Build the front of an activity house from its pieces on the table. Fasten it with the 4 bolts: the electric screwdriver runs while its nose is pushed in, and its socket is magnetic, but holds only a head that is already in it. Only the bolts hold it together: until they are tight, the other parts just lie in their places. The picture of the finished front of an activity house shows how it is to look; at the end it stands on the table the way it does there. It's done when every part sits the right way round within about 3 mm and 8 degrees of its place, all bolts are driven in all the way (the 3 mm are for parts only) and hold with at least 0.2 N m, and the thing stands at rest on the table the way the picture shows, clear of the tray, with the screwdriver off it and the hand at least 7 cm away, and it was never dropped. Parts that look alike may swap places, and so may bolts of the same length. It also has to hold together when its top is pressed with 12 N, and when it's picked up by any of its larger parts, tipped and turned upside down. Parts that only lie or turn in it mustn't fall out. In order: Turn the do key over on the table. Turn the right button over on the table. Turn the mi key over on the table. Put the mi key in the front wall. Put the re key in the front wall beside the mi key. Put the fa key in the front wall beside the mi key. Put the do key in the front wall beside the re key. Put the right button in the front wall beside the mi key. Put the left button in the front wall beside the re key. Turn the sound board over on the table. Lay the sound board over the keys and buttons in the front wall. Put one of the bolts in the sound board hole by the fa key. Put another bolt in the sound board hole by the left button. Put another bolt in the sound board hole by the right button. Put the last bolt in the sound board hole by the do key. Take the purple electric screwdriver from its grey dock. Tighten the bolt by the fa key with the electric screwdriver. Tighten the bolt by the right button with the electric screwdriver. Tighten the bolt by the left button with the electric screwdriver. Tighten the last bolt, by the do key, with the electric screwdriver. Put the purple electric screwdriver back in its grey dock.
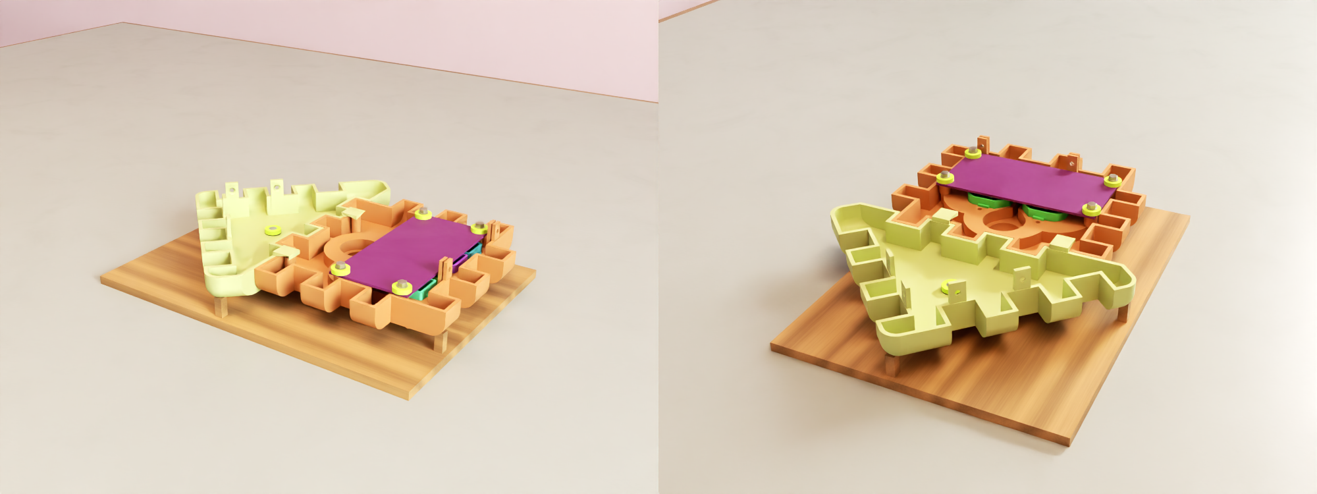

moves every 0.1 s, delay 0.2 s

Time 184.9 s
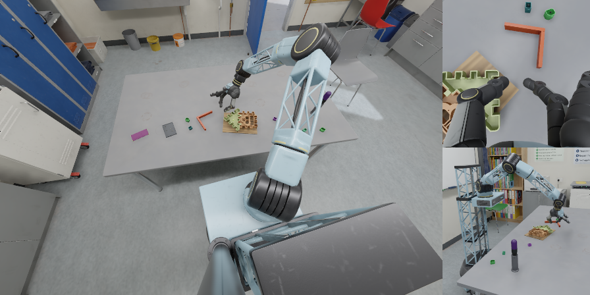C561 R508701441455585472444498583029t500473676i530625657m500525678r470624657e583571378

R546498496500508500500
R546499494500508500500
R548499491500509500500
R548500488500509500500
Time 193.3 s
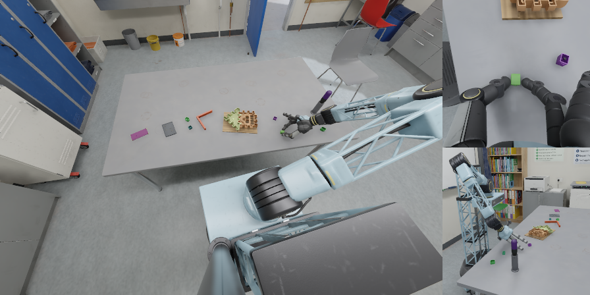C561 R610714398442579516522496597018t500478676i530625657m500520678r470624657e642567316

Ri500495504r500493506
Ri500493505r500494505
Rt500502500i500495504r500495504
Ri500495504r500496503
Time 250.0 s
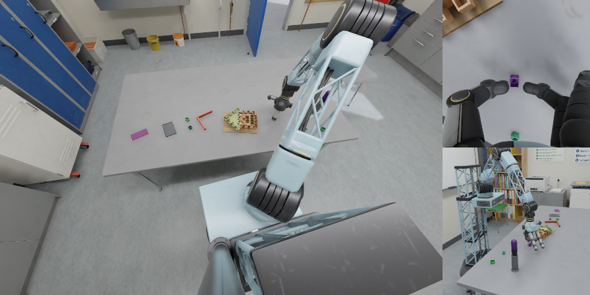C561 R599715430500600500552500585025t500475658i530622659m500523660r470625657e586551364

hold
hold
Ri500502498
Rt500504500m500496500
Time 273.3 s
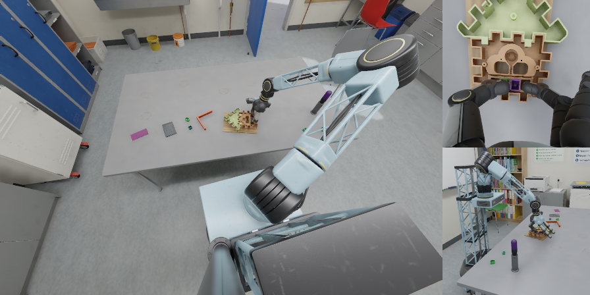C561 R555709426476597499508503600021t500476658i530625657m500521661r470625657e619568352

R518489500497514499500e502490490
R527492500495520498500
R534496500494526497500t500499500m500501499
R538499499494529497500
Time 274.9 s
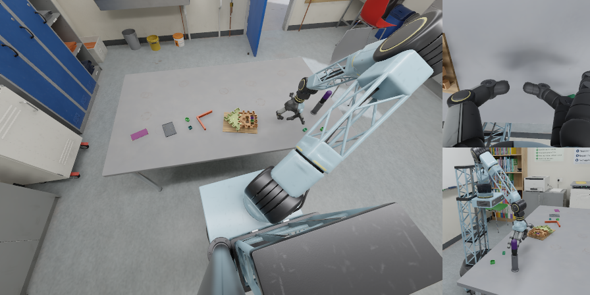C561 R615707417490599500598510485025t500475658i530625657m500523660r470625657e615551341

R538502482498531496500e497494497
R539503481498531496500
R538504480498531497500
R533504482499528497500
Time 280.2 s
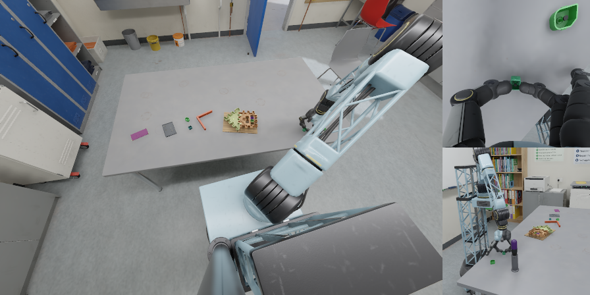C561 R648716403500600500551500414012t500480658i530609669m500515660r470609669e615553344

Ri500492504r500492504
hold
Ri500496502
Ri500496502r500496502
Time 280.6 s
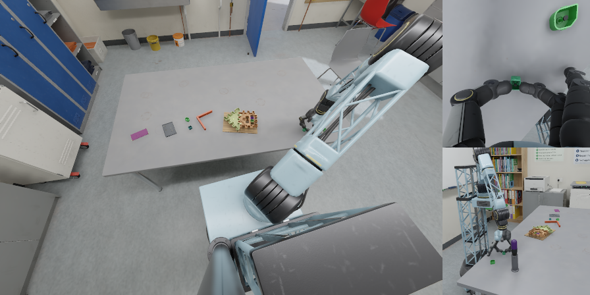C561 R648716403500600500551500414012t500480658i530599674m500515660r470599674e615553344

hold
R500498500r500497501
R499496500
R497493501500495500500i500499500
R493491503500488500500
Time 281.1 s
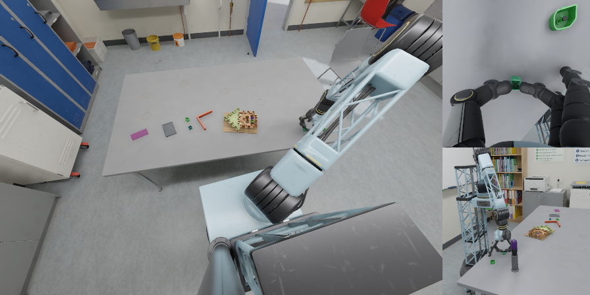C561 R648716403500600500551500414012t500480658i530595676m500515660r470594676e615553343

R489491505499480500500
R485492506498474499500
R481493507498469499500e498497498
R479494508497467500500
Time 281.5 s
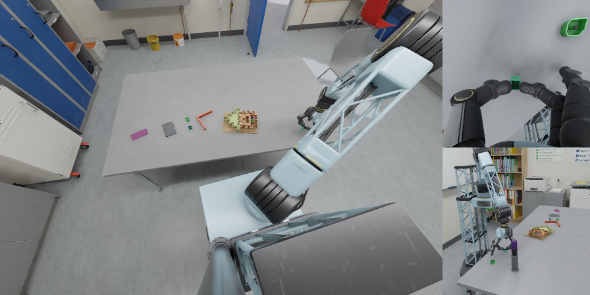C561 R643712405501600499573498431012t500480658i530594676m500515660r470594676e613550342

R479494508497466500500
R479495509497466501500m500494497e501499500
R479494509497466501500
R480494508497466501500e502501499
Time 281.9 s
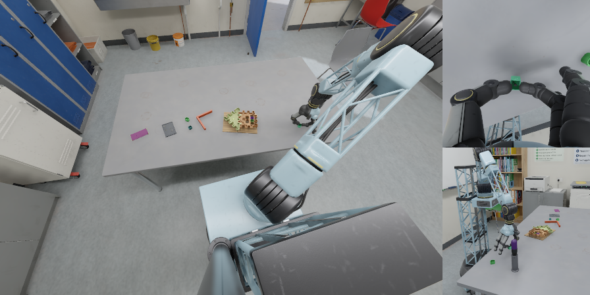C561 R634709409503600496597496476012t500480658i530594676m500515660r470594676e613550342

R479494509497466501500
R481495507497467501500
R480495506496467502500e503503500
R478495506496466502500
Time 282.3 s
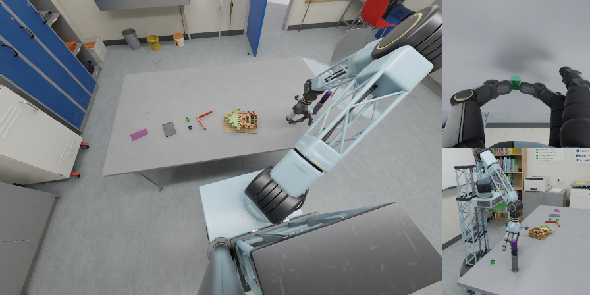C561 R626707412505600493596498528012t500480658i530594676m500515660r470594676e613550343

R479495506496466502500e503504500
R479495506496466502500
R480494505496467503500
R480493504496467503500e504504501
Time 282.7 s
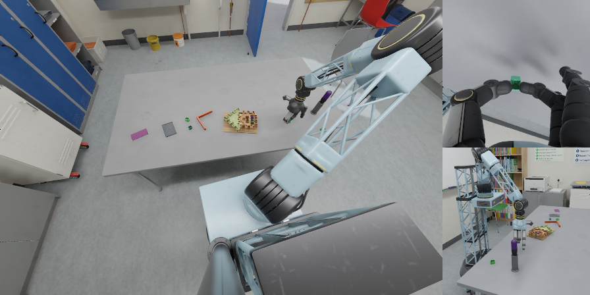C561 R617704415506599490569503572012t500480658i530594676m500515660r470594676e614551343

R480495503495467503500
R480496503495466503500e503506503
R478495503495466503500
R478494502495467504500e503506503
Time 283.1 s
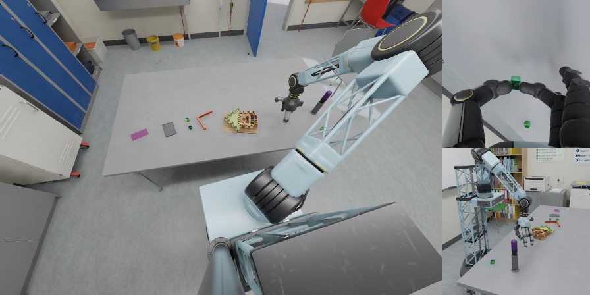C561 R608702417508599487524511596012t500480658i530594676m500515660r470594676e615553343

R478494503495467504500
R479494503495467504500e503507504
R478493502494467504500
R479494501494467504500e502508505
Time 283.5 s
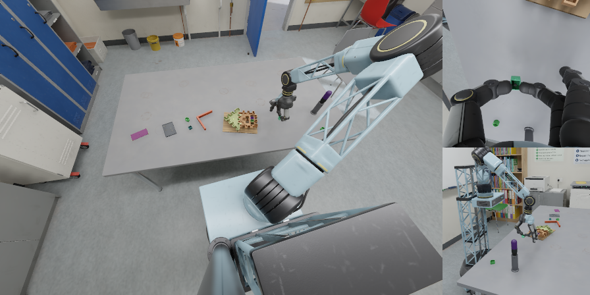C561 R598700418510598484473518595012t500480658i530594676m500515660r470594676e616556345

R480495502494466505500
R481495502494467505500
R480495502494467505500e502510507
R479496502493467506500
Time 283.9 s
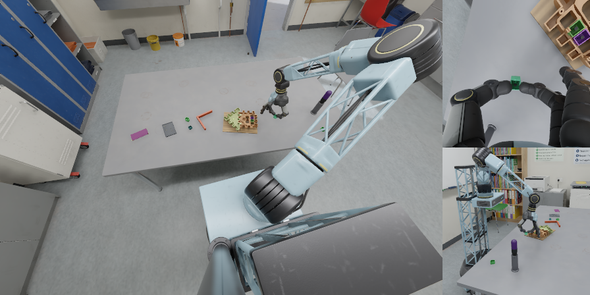C561 R589697418512597481429522567012t500480658i530594676m500515660r470594676e616558347

R480498501493467506500
R479500501494467506500e500512509
R479501500493467506500
R480501501493467506500e501515511
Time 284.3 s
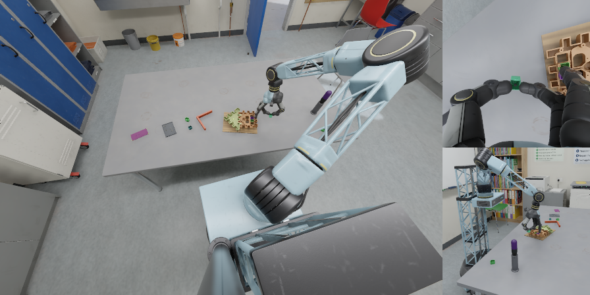C561 R581696419514597478404518521012t500480658i530594676m500515660r470594676e617563350

R480503500493468507500
R481504499493468507500
R480504498493468507500e499516511
R479503497493467507500
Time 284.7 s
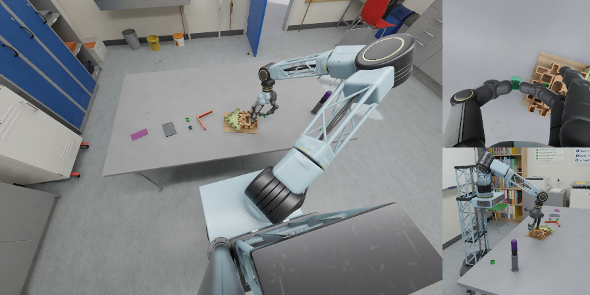C561 R572697419516596475405508471012t500480658i530594676m500515660r470594676e617570355

R481504497492467508500e499517511
R481503499492468508500
R481504498492469508500e498517511
R482503497492468508500
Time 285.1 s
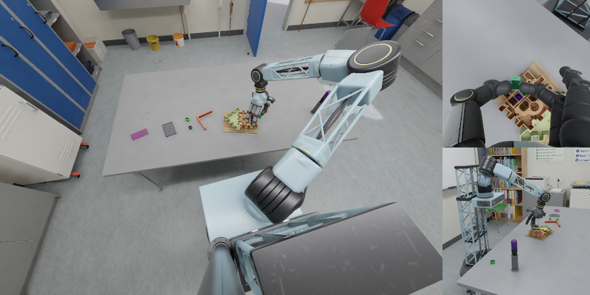C561 R563698418517595472431492429012t500480658i530594676m500515660r470594676e617577360

R482504497492469508500e498517511
R482505498493470508500
R485507497494476507500
R489507498495482505500e497513508
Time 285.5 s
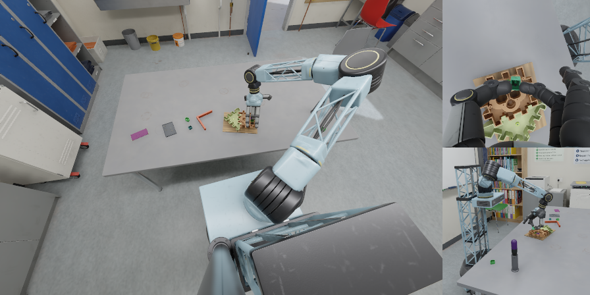C561 R556700417519593470473476407012t500480658i530594676m500515660r470594676e616584364

R493507500497489503500
R496506500499495501500
hold
R500501500
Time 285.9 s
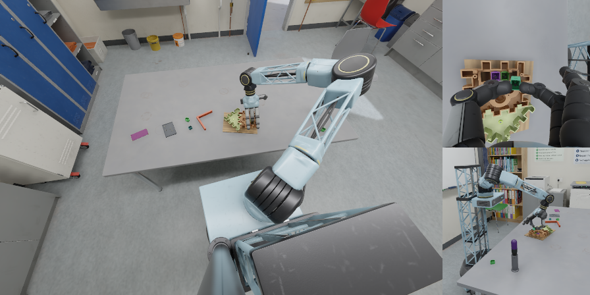C561 R552703416521593469492470405012t500480658i530594676m500515660r470594676e614588367

hold
R500500500
hold
hold
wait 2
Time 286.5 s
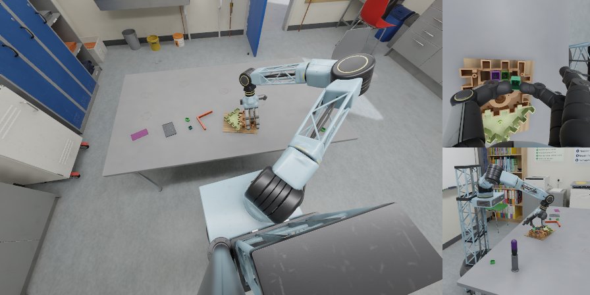C561 R552704416521593469492470405012t500480658i530594676m500515660r470594676e614588367

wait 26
R501501499500499499500
R501502499501498498500
R501503499501498497500
R502503499501498496500
R502504498
R502506498
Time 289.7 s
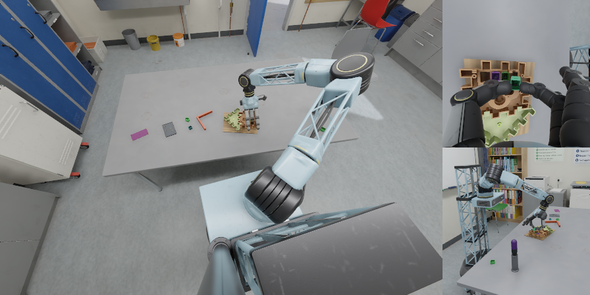C561 R553705416524592471493472404012t500480658i530594676m500515660r470594676e613587368

R502507498
R501507498
R500505498e502506500
R501504499
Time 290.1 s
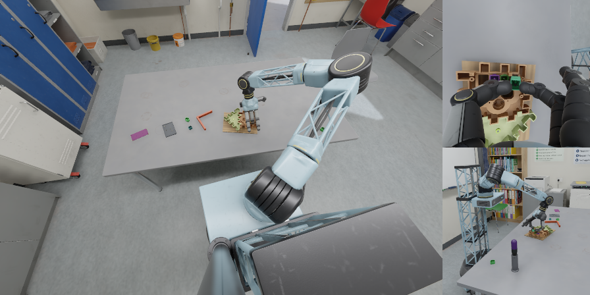C561 R554707415526592471493472404012t500480658i530594676m500515660r470594676e613588369

R501503500
R500502500
R499501500
R499501500500501502500
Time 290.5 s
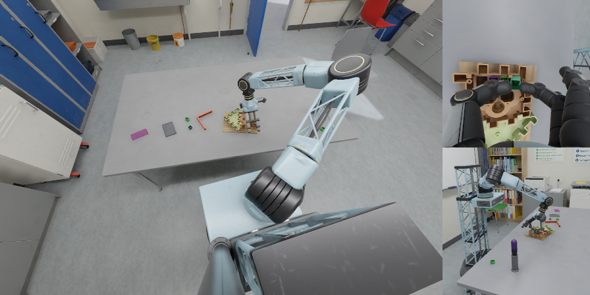C561 R554709415526592471493472404012t500480658i530594676m500515660r470594676e613589369

R499501500500501504500
R500500500501501504500
R500500501501502505500
R500499501500502505500
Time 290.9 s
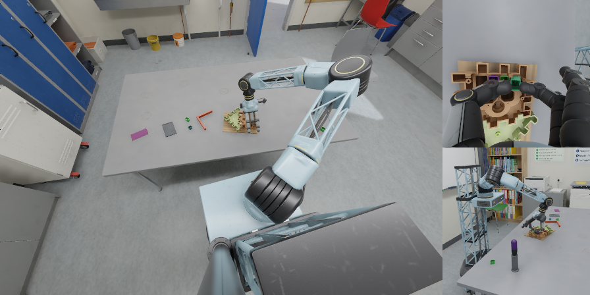C561 R554709415522593471493472404012t500480658i530594676m500515660r470594676e615590367

R502500500500501506500
R501500499501501506500
R501500499501502506500
R501500500500502506500
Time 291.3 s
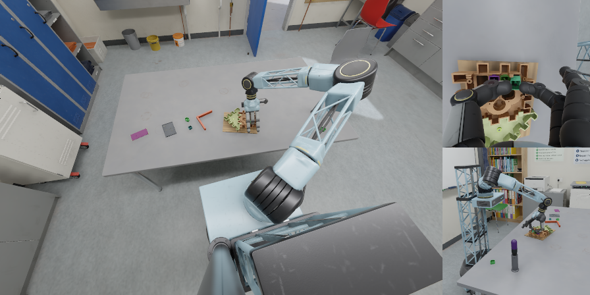C561 R554709415514595471493472404012t500480658i530594676m500515660r470594676e620592364

R501501501500502505500
R501500500500502505500e512509492
R501499500501501506500
R502500500501501506500
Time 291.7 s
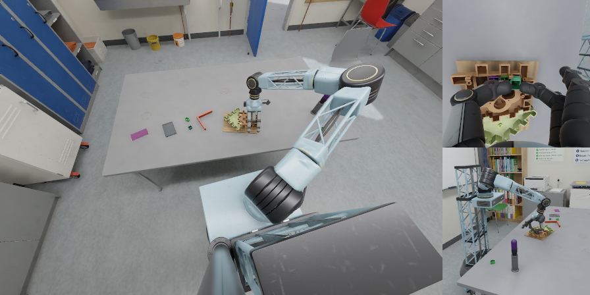C561 R554709415506596472493472404012t500480658i530594676m500515660r470594676e625595360

R501500499500502506500
R500501499500502505500
R501500500501502505500
R501500500501502506500
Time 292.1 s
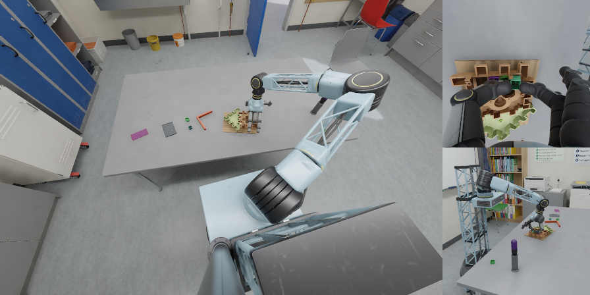C561 R554710415497596472493472404012t500480658i530594676m500515660r470594676e630598356

R501500500500501506500
R501500499500501505500
R501500500501501504500
R501500501501501503500
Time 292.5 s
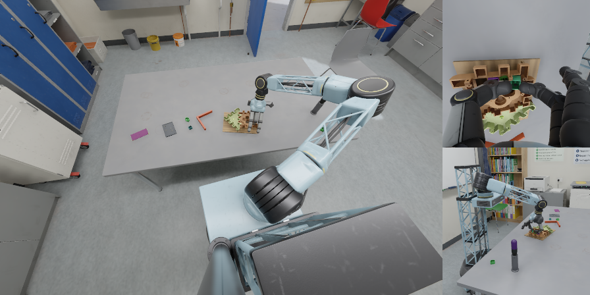C561 R554710415489596473493472404012t500480658i530594676m500515660r470594676e634600353

R500500501501501502500
R499500501502500501500
R500500500504500500500
R500500500506500500500
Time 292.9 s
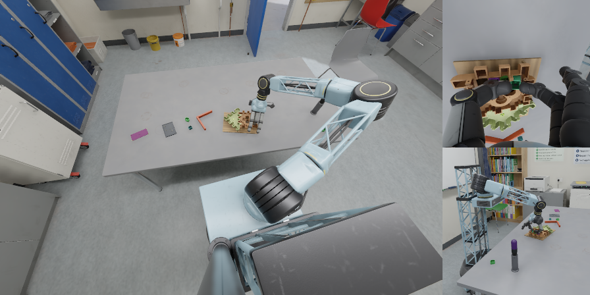C561 R555710415485596475493474404012t500480658i530594676m500515660r470594676e636601351

R500500499506500500500e506498491
R500500499506500500500
R500500499506500500500
R501500499506500500500
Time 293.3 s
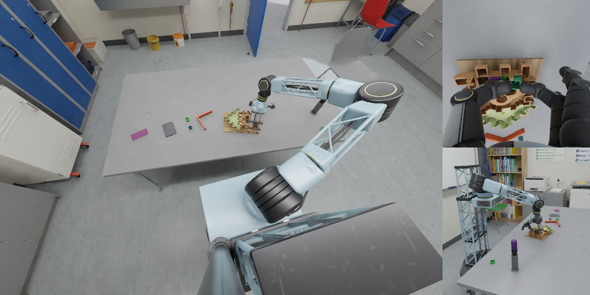C561 R554709415485597483493481402012t500480658i530594676m500515660r470594676e638600347

R500501499505501500500
R500501499505500500500
R500501499506500500500
R500501499506500500500
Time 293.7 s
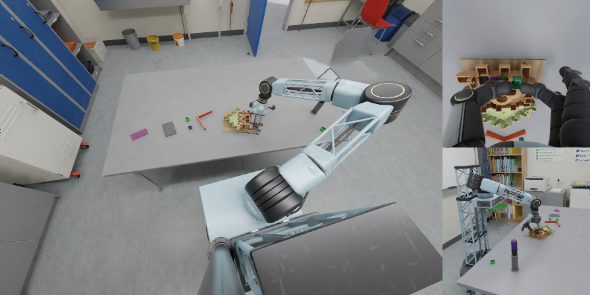C561 R554710415485598491492490401012t500480658i530594676m500515660r470594676e640597344

R500502499505500500500
R500502499505500500500
R500501499e504501495
hold
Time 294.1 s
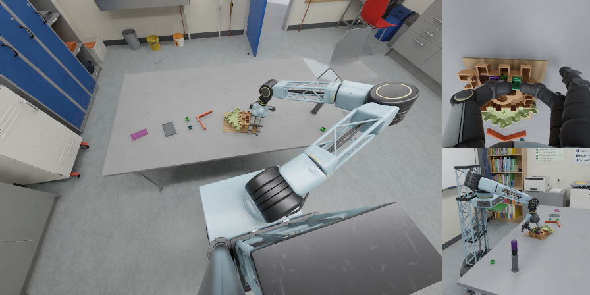C561 R555710415485599499493498400012t500480658i530594676m500516660r470594676e641596341

hold
hold
hold
hold
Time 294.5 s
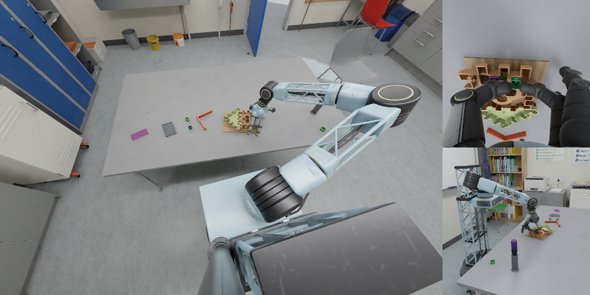C561 R555711415485599501493500400012t500480658i530594676m500516660r470594676e642597340

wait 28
R499500500501500500500
R499500499502500500500
R499499499503501500500
R499499499504501500500
R500500499503500500500t500502499m500496498
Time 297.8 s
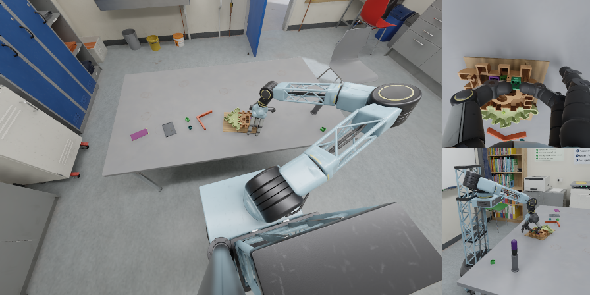C561 R554711414485599503493502400012t500480658i530594676m500516660r470594676e642596340

Rt500501500m500499500
Rt500499500m500501500
R499500500
Rt500498500m500502500
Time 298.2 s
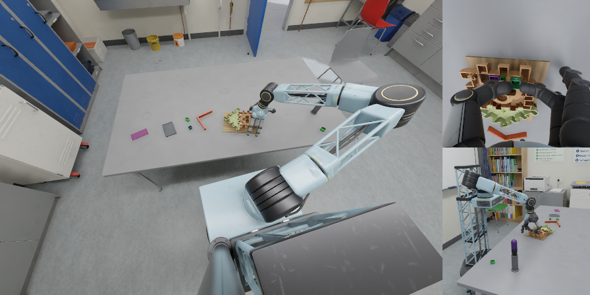C561 R554711414485599506492505400012t500480658i530594676m500516660r470594676e642595339

Rt500498500i500502499m500503500r500502499
Rt500497500i500515492m500505500r500515492
Ri500517491m500504500r500520489
Ri500517490
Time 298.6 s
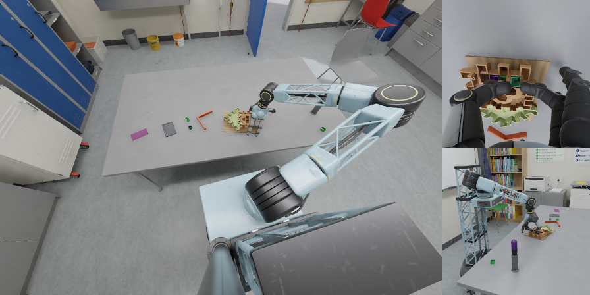C561 R554711414485599506492505400016t500478658i530595676m500518660r470595676e642595339

Ri500515489r500514490
Ri500513490r500512491
Ri500510492r500510492
hold
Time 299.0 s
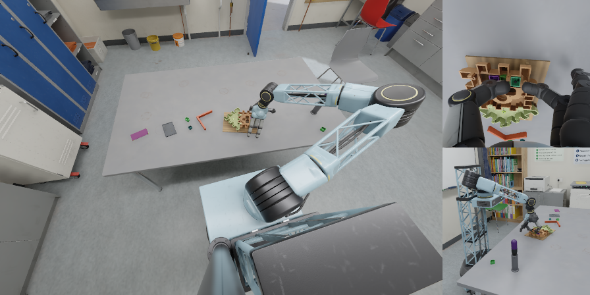C561 R554711414485599506492505400021t500477658i530616664m500521660r470616664e642595339

Ri500503498
hold
Ri500501499
hold
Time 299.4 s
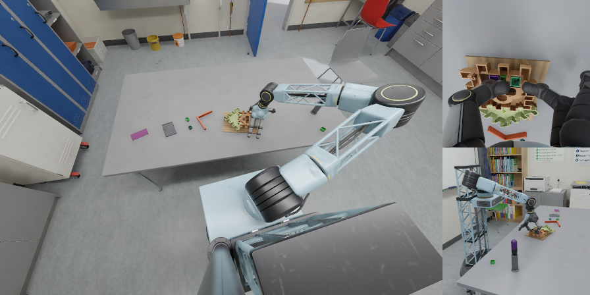C561 R554711414485599506492505400021t500476658i530625657m500521660r470624657e642595339

hold
hold
hold
hold
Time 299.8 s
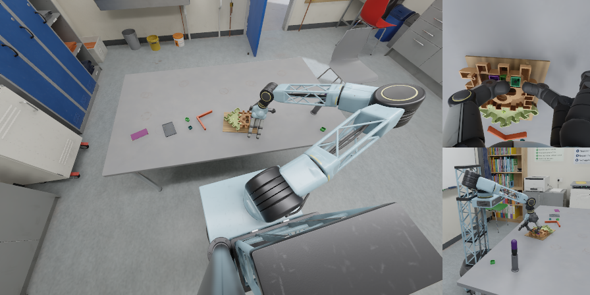C561 R554711414485599506492505400021t500476658i530625657m500521660r470624657e642595339

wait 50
R500499500
R500498501
R500496501
R498492501
R494489502501499500500t500498500m500502500
R485489505501496499500e493497509
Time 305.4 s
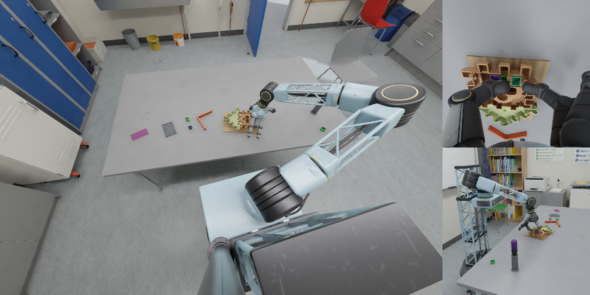C561 R554709415485599506492505400021t500476658i530625657m500521660r470624657e642594339

R475491508500494498500
R463494510500493498500
R454496511500491498500e472500537
R449500510500490497500
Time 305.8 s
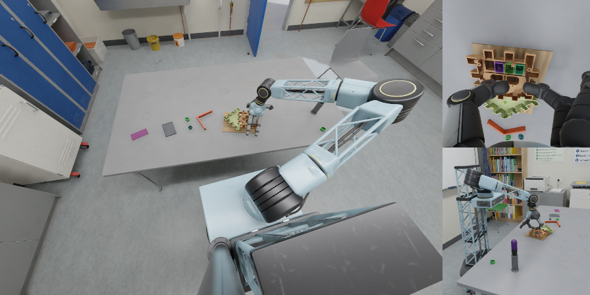C561 R546705417487599506499506400025t500475658i530625657m500523660r470624657e636592347

R448501509501490497500e464504540
R448500506501490498500
R450499503501490498500e464503533
R447500502500490498500
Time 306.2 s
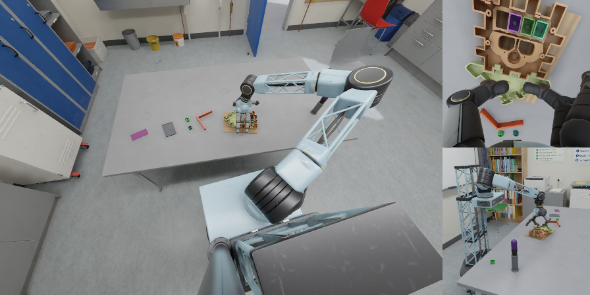C561 R524705421490599504514506401025t500475658i530625657m500523660r470624657e621593364

R443502500500490498500e455504534
R442502498500490497500e453506532
R444503494500491498500
R448503492500491498500e457505524
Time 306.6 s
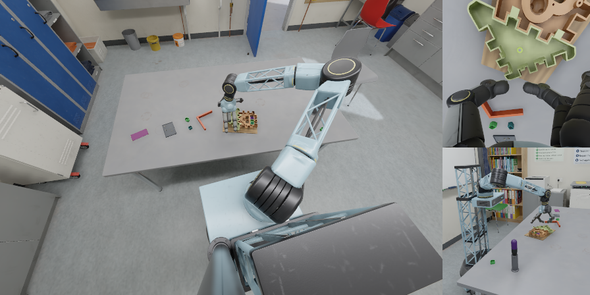C561 R501706422493600503529505404025t500474658i530625657m500523660r470624657e602595378

R453503491501491498500
R457504491500492499500e463506517
R459503491500493499500
R459503490500493499500e462507514
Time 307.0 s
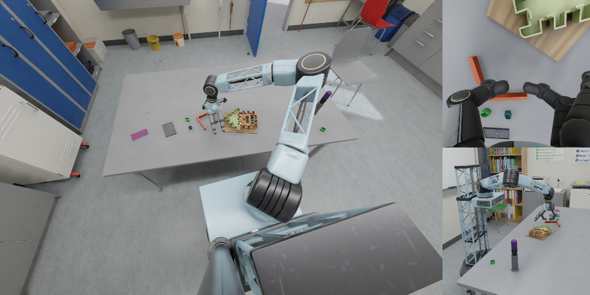C561 R479707419496600502542504409025t500474658i530625657m500523660r470624657e583597388

R457503489500492498500
R457504486500492499500e460507511
R460503486500493499500
R466502488500494499500e467507507
